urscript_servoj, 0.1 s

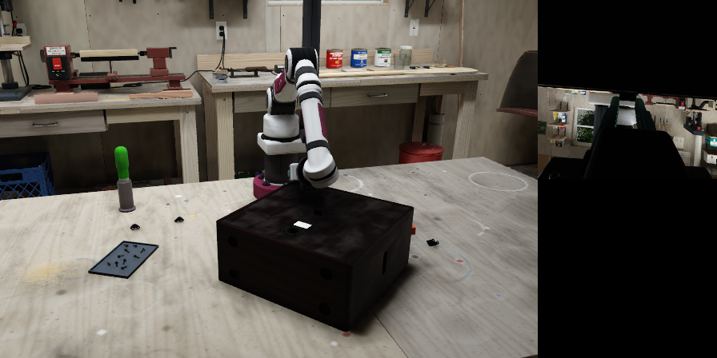R joints 7 58 79 -60 148 -59, 254 -31 156, -93 10 -35, -12 -99 1, 23. Camera 1333 -389 553, -91 24 -34, 26 97 0
servoj([0.1153, 1.0091, 1.3767, -1.0527, 2.5815, -1.0374])
rq_move(181)

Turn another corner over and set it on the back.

servoj([0.1188, 1.0355, 1.3382, -1.0770, 2.6060, -1.0603])
rq_move(253)
